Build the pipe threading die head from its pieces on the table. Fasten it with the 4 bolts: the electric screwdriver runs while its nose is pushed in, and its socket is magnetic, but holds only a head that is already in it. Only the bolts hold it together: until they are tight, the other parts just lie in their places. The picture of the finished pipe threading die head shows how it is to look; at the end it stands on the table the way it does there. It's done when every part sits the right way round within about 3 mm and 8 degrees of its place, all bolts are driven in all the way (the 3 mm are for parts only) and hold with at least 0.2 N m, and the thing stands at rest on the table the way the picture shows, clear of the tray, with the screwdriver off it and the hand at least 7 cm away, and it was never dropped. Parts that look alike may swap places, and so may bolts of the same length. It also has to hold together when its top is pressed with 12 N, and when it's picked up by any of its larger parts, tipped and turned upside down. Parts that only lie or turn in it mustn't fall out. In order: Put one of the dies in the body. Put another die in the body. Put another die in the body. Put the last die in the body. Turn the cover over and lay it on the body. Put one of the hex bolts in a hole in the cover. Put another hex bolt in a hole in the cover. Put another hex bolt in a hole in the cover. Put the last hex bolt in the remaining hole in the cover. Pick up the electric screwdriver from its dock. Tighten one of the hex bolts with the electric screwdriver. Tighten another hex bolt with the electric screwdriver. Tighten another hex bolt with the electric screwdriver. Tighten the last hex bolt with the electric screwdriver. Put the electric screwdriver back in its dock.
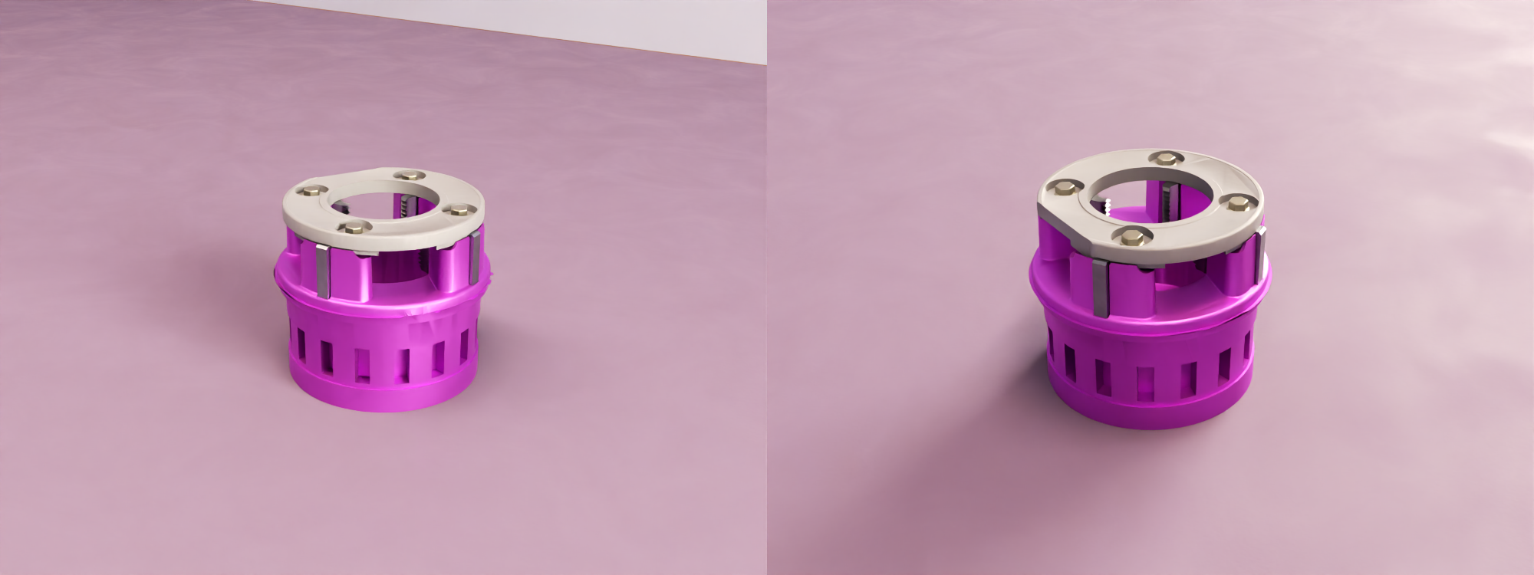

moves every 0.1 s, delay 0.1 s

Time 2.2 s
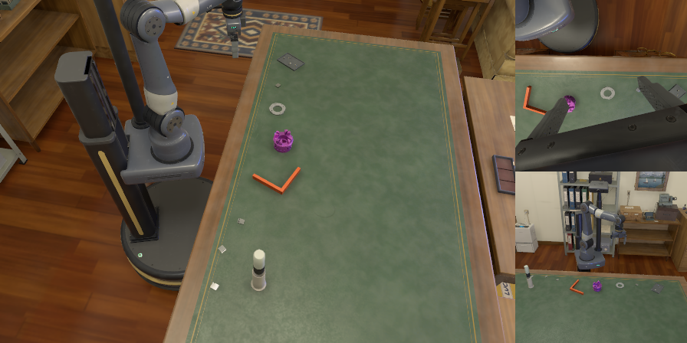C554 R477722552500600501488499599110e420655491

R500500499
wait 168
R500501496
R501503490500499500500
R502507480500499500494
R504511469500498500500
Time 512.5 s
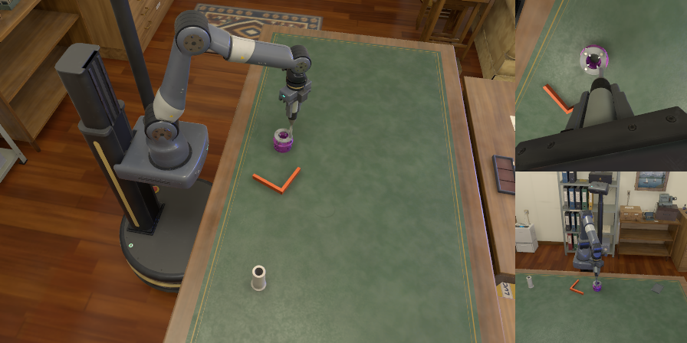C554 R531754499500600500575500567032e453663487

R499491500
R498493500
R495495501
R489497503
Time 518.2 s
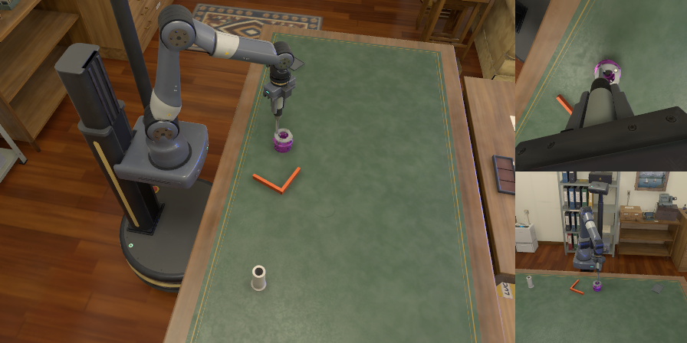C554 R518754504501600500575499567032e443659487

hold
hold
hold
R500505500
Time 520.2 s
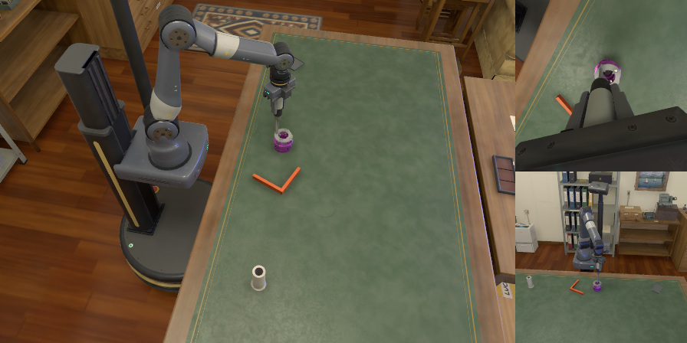C554 R518755504501600500574499567032e443659487

hold
hold
hold
hold
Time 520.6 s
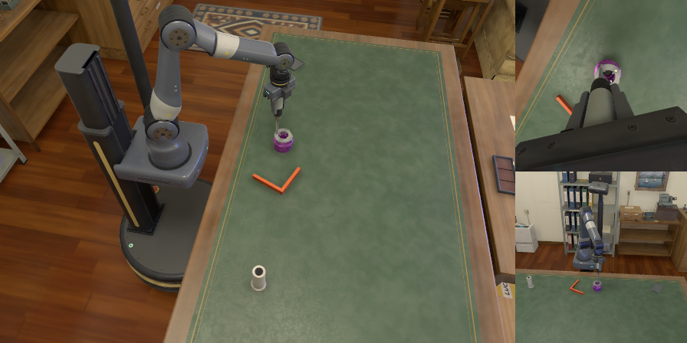C554 R518755504501600500574499567032e443659487

hold
R499503499
R499500499
R499497499
R500495499
R500494499
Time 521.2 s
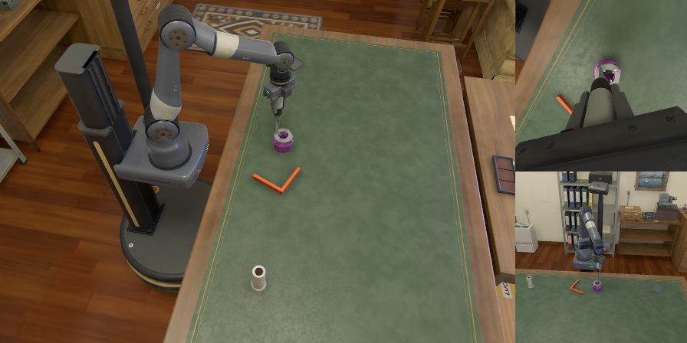C554 R518754504501600500574499567032e443659487

R500491499
R499490500
R499492500
R502495501
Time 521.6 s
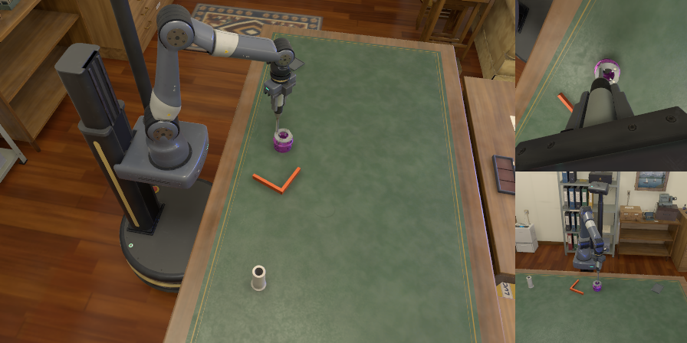C554 R518751504501600500575500567032e442659487

R507498503
R513500506
R518500509
R517500508
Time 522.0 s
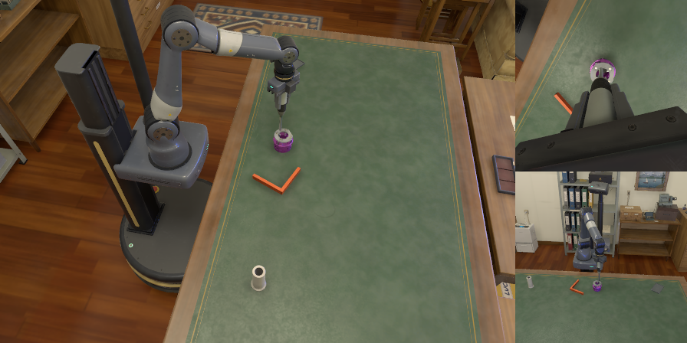C554 R522750506501600500575500567032e445660488

R512501505
R506500502
hold
hold
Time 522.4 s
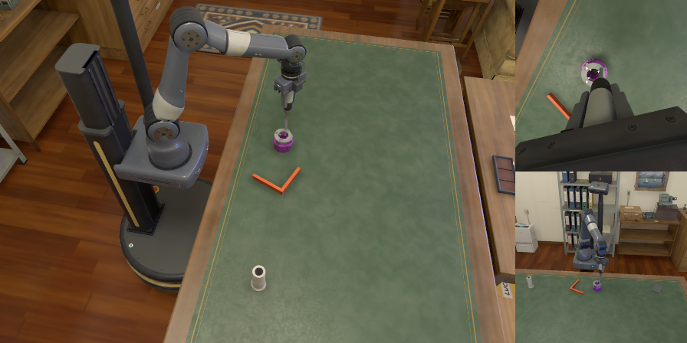C554 R527751508500600499575500567032e450662490

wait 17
R499499499
R499502499
R499504498
R499505498
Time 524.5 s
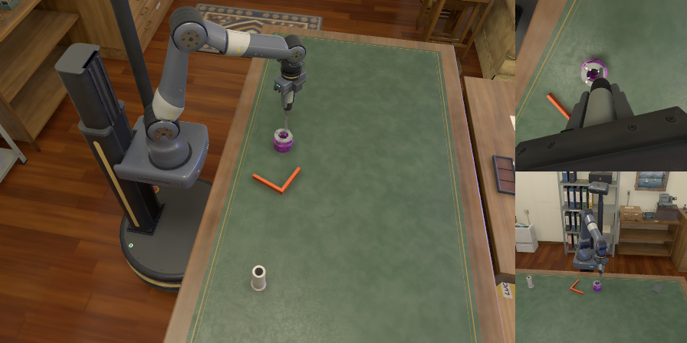C554 R527752508501600500575500567032e450662490

R499505499
R499506500
hold
hold
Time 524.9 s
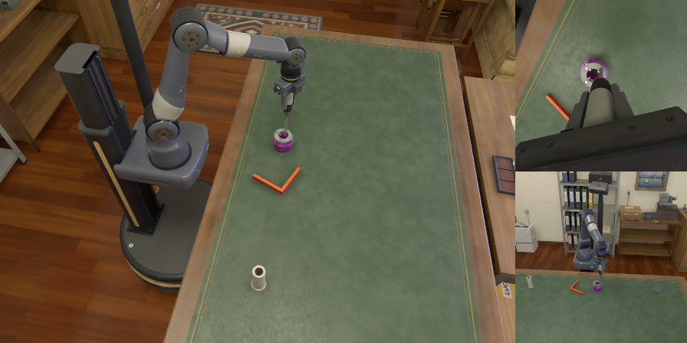C554 R527753508501600499575500567032e451662490

R500503499
R500504499
hold
R499504500
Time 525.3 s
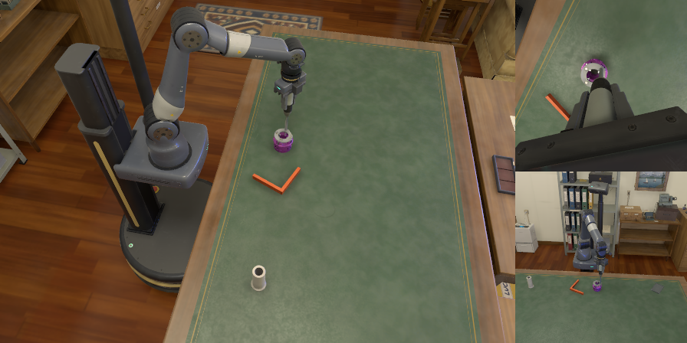C554 R527754508501600500575500567032e451662490

R499504500
R499504499
R500505499
hold
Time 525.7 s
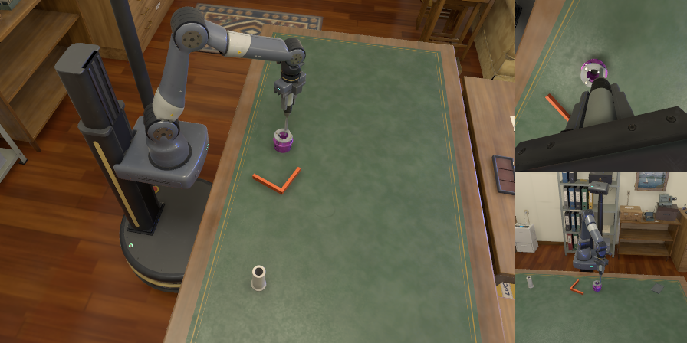C554 R527754508501600499574500567032e451662490

hold
hold
hold
R499505500
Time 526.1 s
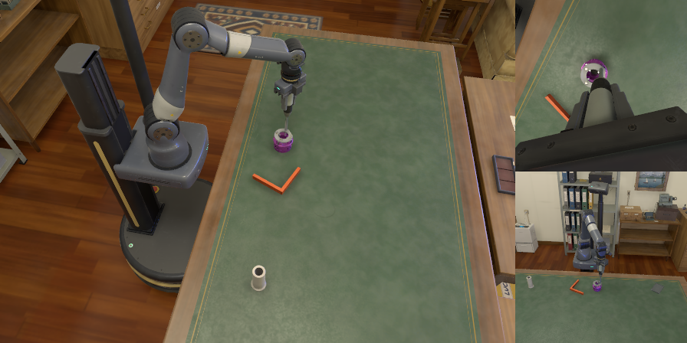C554 R527754508500600500575500567032e451662490

hold
hold
hold
hold
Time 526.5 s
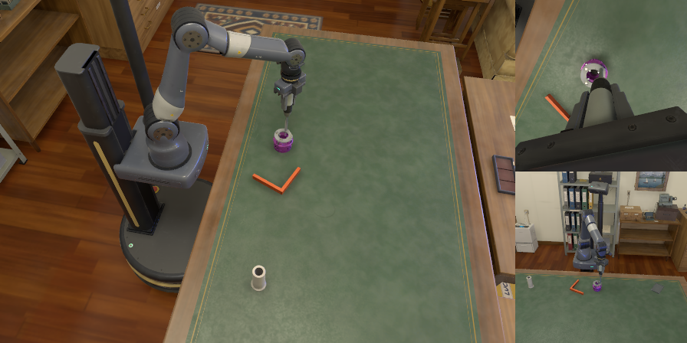C554 R527754508501600499575500567032e451662490

hold
R499505499
hold
hold
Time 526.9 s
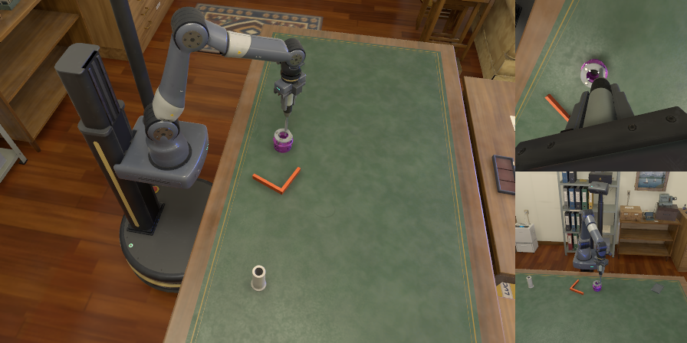C554 R527754508501600499574500567032e451662490

hold
R500505500
hold
hold
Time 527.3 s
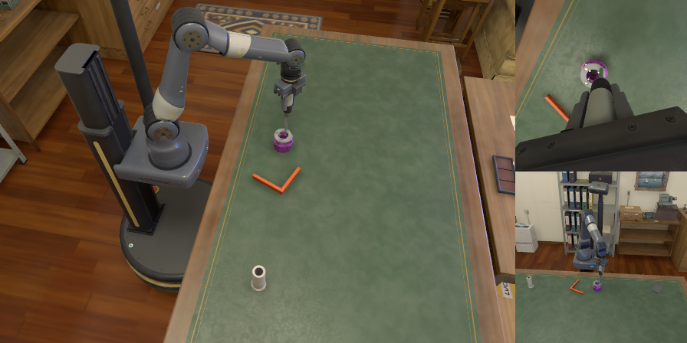C554 R527754508501600499575500567032e451662490

R499505499
hold
hold
hold
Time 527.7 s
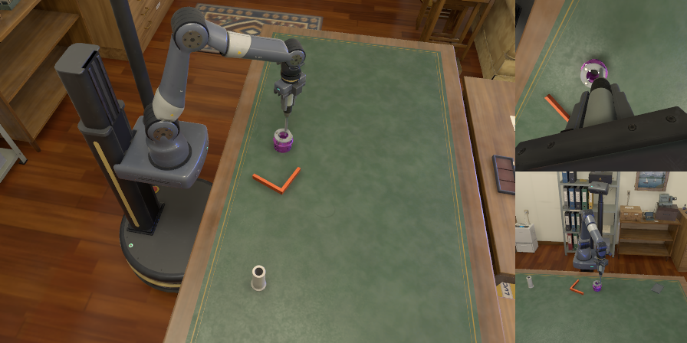C554 R527755508501600500575500567032e451662490

hold
R500505500
hold
hold
